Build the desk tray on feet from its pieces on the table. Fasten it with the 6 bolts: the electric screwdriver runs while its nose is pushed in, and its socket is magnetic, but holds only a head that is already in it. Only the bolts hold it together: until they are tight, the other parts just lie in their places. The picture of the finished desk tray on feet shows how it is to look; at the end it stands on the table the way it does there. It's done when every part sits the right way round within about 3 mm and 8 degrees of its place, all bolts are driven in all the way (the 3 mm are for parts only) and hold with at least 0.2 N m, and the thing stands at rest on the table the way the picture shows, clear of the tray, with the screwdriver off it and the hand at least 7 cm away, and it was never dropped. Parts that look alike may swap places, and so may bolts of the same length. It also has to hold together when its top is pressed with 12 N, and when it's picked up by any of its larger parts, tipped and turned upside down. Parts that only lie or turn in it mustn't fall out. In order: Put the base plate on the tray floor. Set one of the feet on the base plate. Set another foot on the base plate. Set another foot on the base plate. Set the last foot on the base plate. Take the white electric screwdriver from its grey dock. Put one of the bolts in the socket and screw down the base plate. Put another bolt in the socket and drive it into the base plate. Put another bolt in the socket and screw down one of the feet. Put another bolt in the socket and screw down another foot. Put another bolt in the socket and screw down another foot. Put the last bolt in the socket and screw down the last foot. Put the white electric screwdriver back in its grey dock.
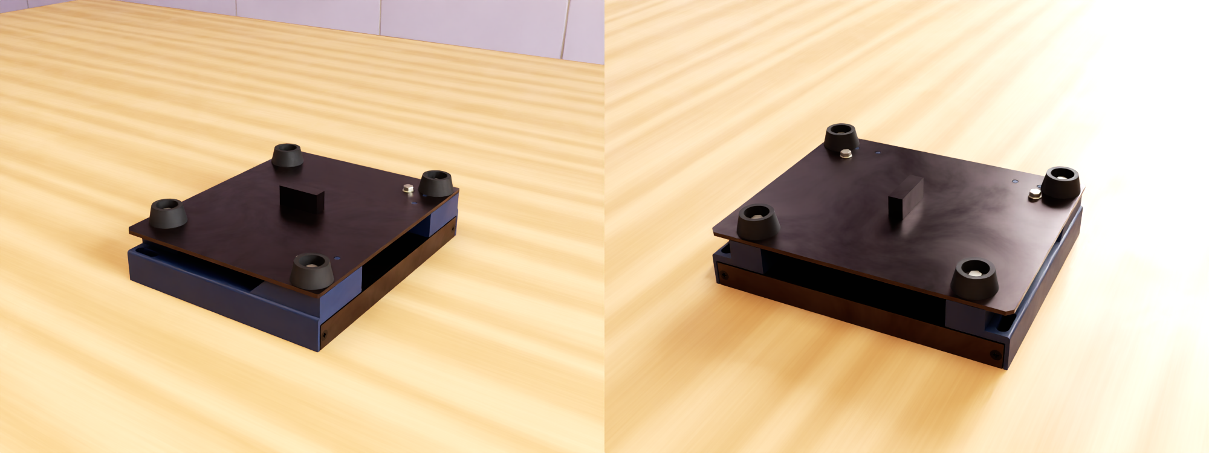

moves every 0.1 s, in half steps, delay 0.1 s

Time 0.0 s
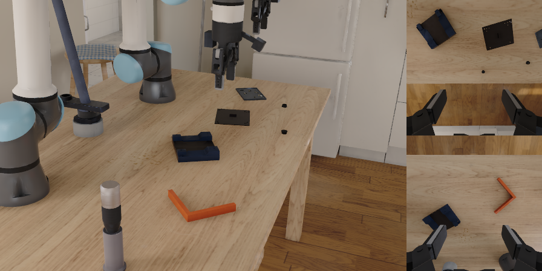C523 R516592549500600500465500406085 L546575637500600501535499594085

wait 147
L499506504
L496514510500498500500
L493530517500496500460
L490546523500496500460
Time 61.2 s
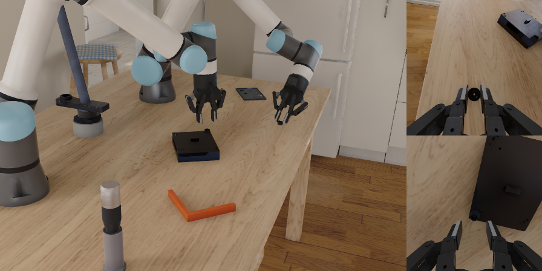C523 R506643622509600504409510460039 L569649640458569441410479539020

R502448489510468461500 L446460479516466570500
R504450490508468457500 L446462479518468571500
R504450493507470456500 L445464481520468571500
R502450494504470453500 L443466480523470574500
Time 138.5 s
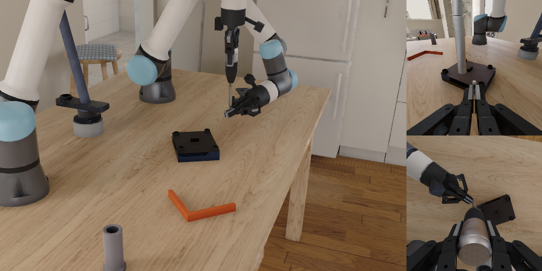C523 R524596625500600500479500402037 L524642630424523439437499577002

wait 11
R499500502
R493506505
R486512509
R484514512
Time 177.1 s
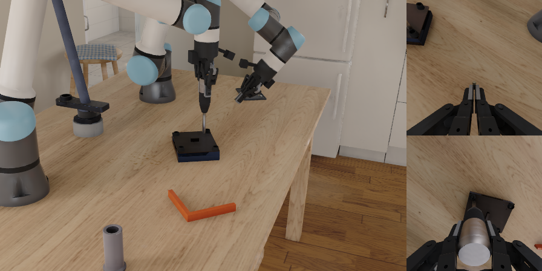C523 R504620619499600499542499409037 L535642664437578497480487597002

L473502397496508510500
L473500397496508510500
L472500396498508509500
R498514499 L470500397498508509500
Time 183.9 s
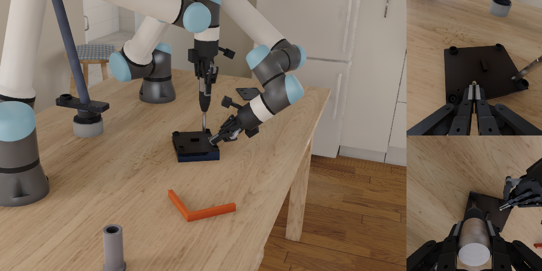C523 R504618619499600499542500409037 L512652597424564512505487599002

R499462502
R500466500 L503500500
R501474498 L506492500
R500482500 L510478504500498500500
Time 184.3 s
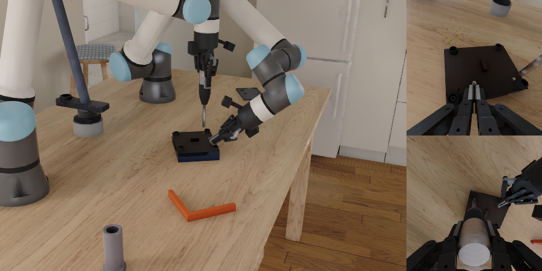C523 R504612619499600499542500409037 L513652597424564512505487599002

R500490500 L512466511499494504500
R503492500500502500500 L520466523496488510500
R507492501500506500500 L527470539495482517500
R514486505500514500500 L534478559493472523500
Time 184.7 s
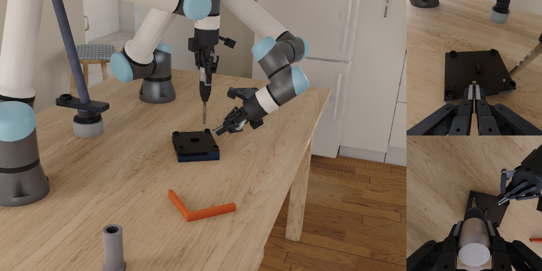C523 R504610619499600499540500409037 L516645601421560506499489599002

R524476505500524500500 L537486573490464526500
R539464510500534500500 L541490578488458526500
R549456517500544500500 L539490580486456525500
R554452521498550499500 L539492580485456524500
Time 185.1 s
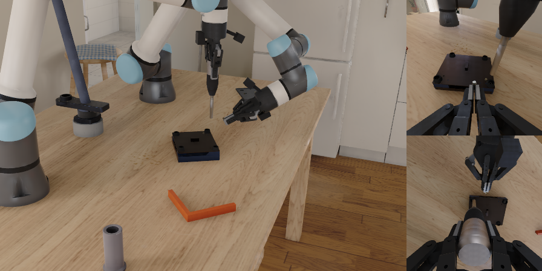C523 R511604621499600500520500402037 L524642616413544478472494596002

R555456519498550499500 L538494578484456521500
R546472514501540498500 L522498559486462517500
R535484509501530498500 L507502538489468512500
R522496506500520500500 L489504512493478508500
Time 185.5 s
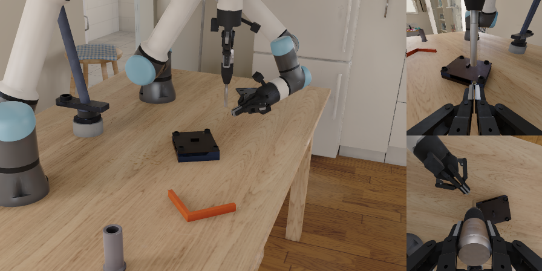C523 R522597624500600500486500401037 L530641631420527447444498583002

R510504504500510500500 L477506493496486505500
R504504501501504498500 L475508486
R500502500 L481508486
L489504491
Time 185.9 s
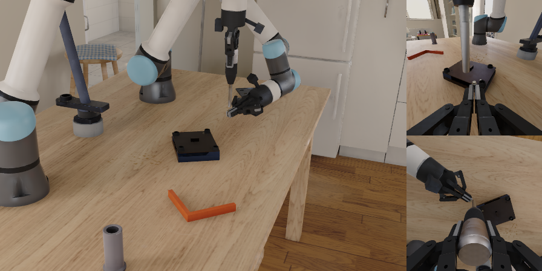C523 R524597625500600500479500402037 L526642630424523439437498578002

hold
hold
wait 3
L498500499
hold
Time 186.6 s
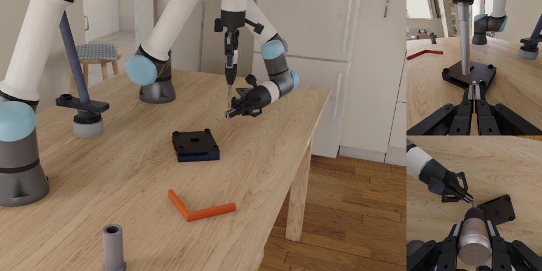C523 R524597625500600500479500402037 L525643629424523439437499578002

hold
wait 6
R496504505
R488514511
R487518512
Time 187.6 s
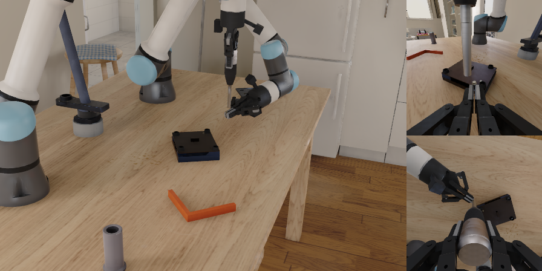C523 R523598626500600500479500402037 L525643629424523439437499578002

R492516506
R497510500
R500502500
hold
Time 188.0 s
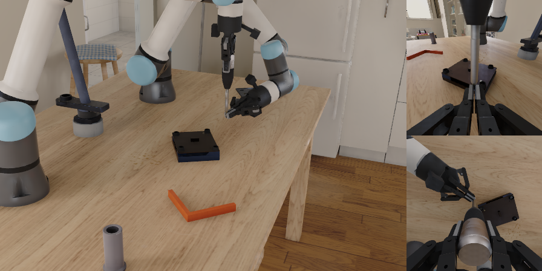C523 R522602627500600500479500402037 L525643629424523439437499578002

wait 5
R500500500
hold
R498502499
hold
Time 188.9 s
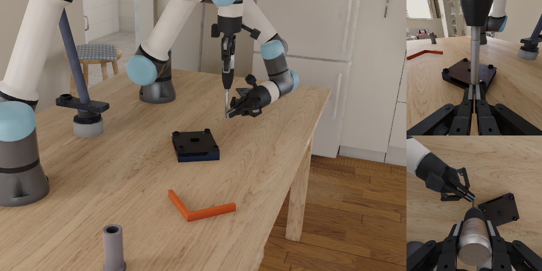C523 R522602627500600500479500402037 L525643629424523439437499578002

R500502500
hold
hold
hold
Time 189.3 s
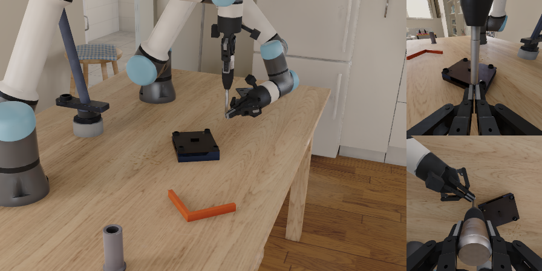C523 R522602627500600500479500402037 L525643629424523439437499578002

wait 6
R498500499
R497500497
hold
L502498501
hold
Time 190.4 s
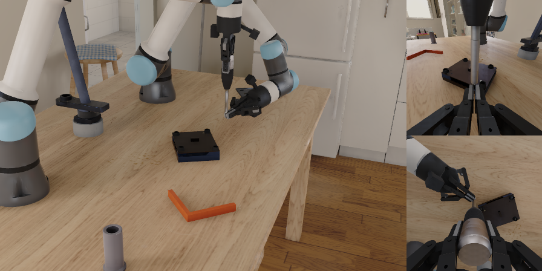C523 R521602627501600501479501402037 L525643629424523439437499578002

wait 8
R497500497
hold
hold
hold
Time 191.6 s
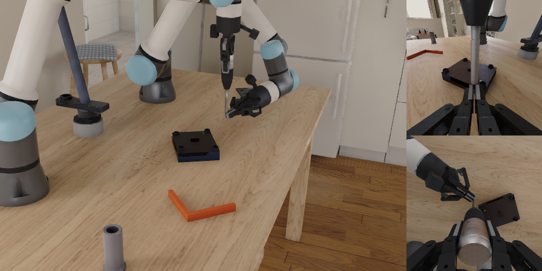C523 R521602627501600501479501402037 L525643629424523439437499578002

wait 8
R498502499497504503500
R497502500497534503500
R497500500497568503500
R497500500497584503500
R497502500499582504500
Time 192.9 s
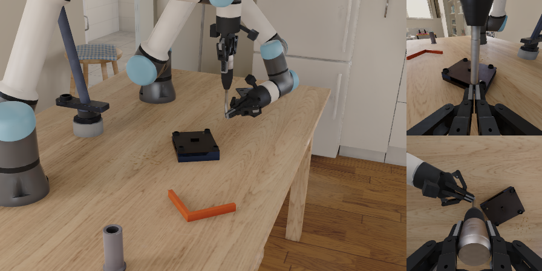C523 R521602627501600501455501411037 L525643629424523439437499578002

R497502500497552503500
R497502500497514503500
R497502500499496504500
R498502499499492504500
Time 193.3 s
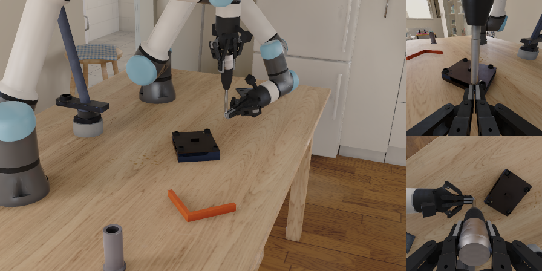C523 R521602627502600501425502434037 L525643629424523439437499578002

hold
hold
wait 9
R496500499
hold
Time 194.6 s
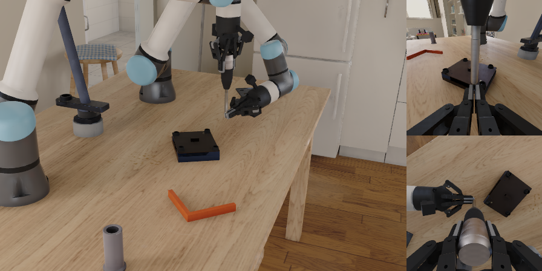C523 R521602627501600501427502431037 L525643629424523439437499578002

R497500500499526504500
R502500501499562502500
R502500501500580500500
R500500503500584500500
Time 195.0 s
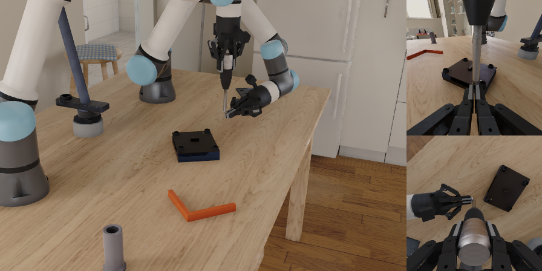C523 R520602627500600500414500449037 L525643629424523439437499578002

R500500503500558500500
R500502500500518500500
R500502500500496500500
R500500500500492500500
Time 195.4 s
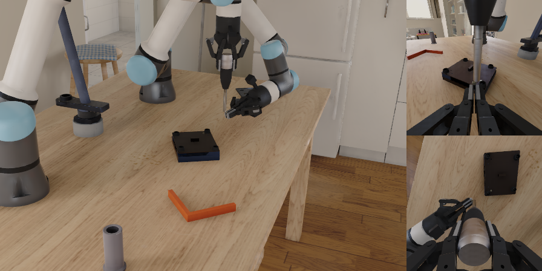C523 R521602627500600501401500488037 L525643629424523439437499578002

R500500500500494500500
hold
hold
R500500500
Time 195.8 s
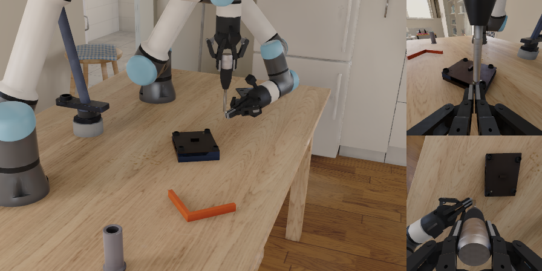C523 R521602627500600501401500484037 L525643629424523439437499578002

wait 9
R503498500
R506498500500492500500
R506498500500460500500 L500500500
R503498500498428499500
R500498500498414499500
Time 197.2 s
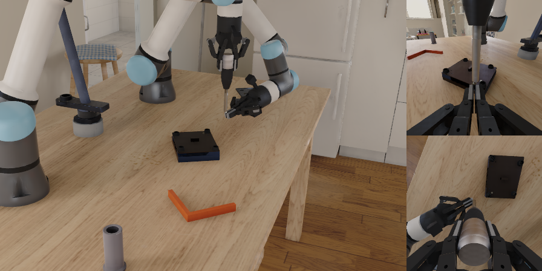C523 R521602627500600501404500471037 L525643629424523439437499578002

R497498500500424500500 L500498500
R498498499502460501500
R500500500500492500500
R500502500500506500500
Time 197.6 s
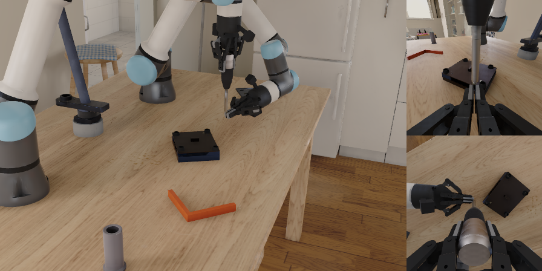C523 R521602627500600500430500428037 L525642629424523439437499578002

R500500500500508500500
R500500500500506500500
R500498500
hold
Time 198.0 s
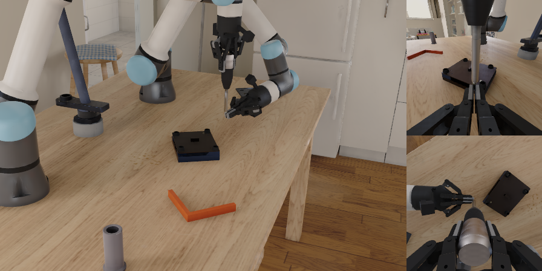C523 R521602627500600500428500431037 L525643629424523439437499578002

hold
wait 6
R500500500500496500500
R500500500500466500500
R503498500500432500500
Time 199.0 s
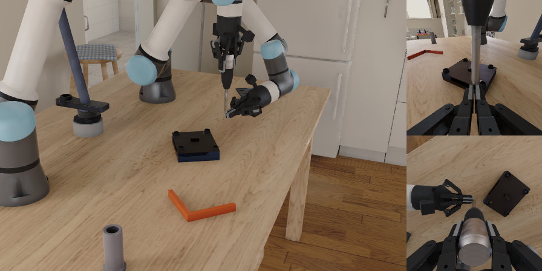C523 R521602627500600500431500428037 L525642629424523439437499578002

R503498500500418500500
R501500498500420500500 L500500500
R498500499500450500500
R500500500500486500500
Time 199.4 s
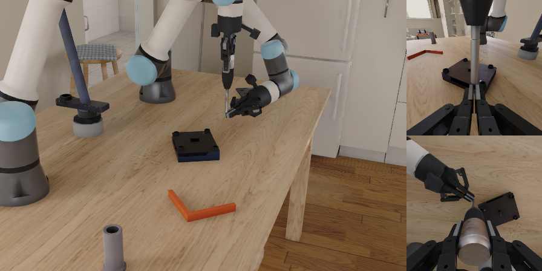C523 R522602627500600500481500402037 L525643629424523439437499578002

R500500500500506500500
R500500500500510500500
hold
R500498500
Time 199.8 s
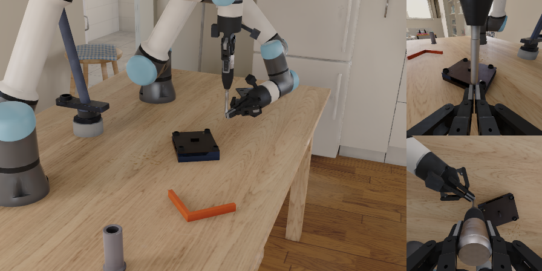C523 R521602627500600500479500402037 L525643629424523439437499578002

hold
hold
hold
hold
hold
hold
hold
hold
hold
R500498500
R500496500
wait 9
R500496500
hold
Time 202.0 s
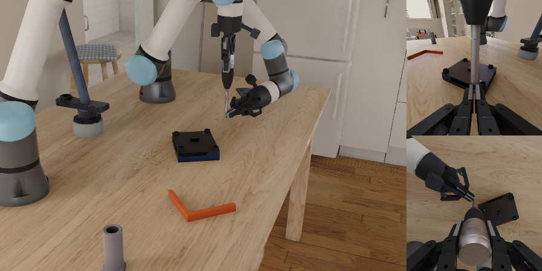C523 R521602627500600500479500402037 L525642629424523439437499578002

hold
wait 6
R500494500
R500488500
R500488500
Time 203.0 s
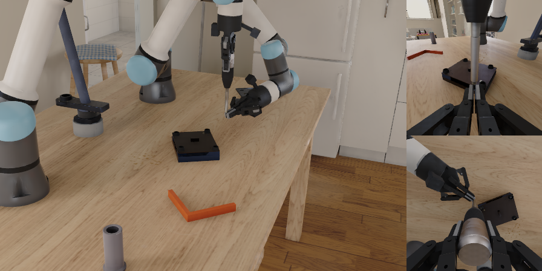C523 R521601627500600500479500402037 L525642629424523439437499578002

hold
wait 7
R501496498
R504492495
R508490494
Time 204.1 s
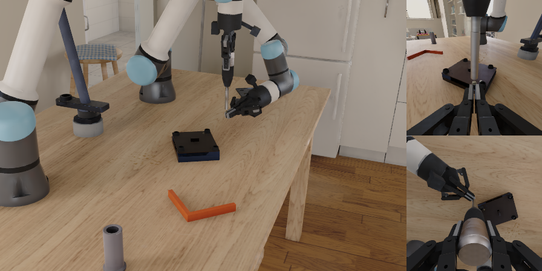C523 R522600627500600500479500402037 L525642629424523439437499578002

R509488492
R507488492
R505490494
R503492497
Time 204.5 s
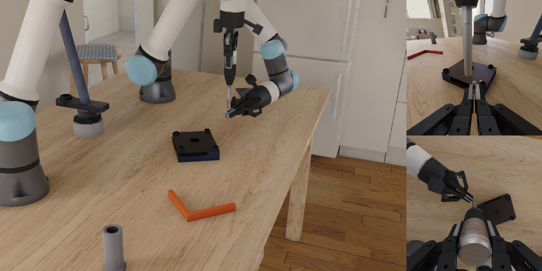C523 R523598625500600500479500402037 L525642629424523439437499578002

R501496498
hold
hold
hold
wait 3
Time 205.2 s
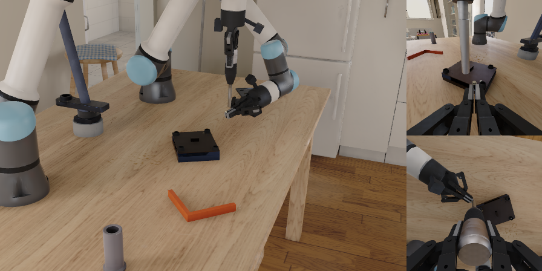C523 R524597625500600500479500402037 L525642629424523439437499578002

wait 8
R499500502
R495506506
R491512511
R491514511
R493512508
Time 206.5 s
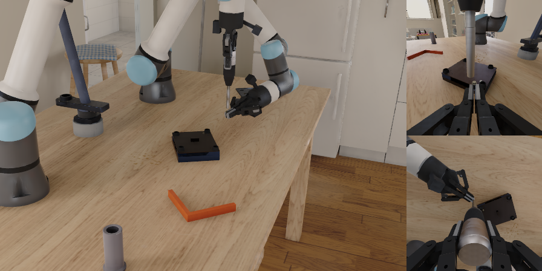C523 R522599626500600500479500402037 L525642629424523439437499578002

R496510505
R499506502
R500502500
hold
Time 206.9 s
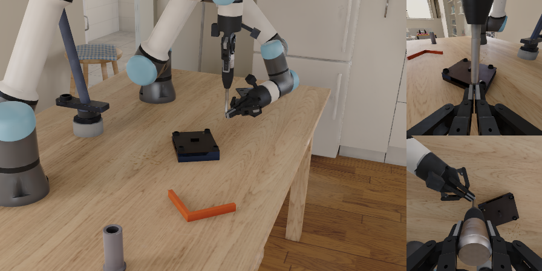C523 R522602627500600500479500402037 L525642629424523439437499578002

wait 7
R498500499
R498502499
hold
hold
hold
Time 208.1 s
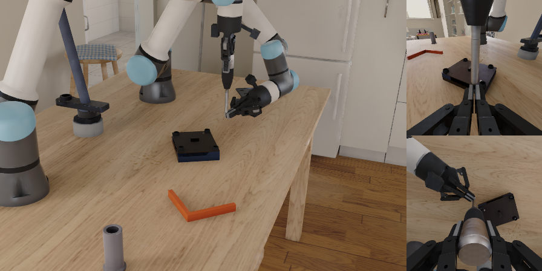C523 R521602627500600500479500402037 L525643629424523439437499578002

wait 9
R500500500499512502500
R500500500499544502500
R500500500500574500500
R500500500500584500500
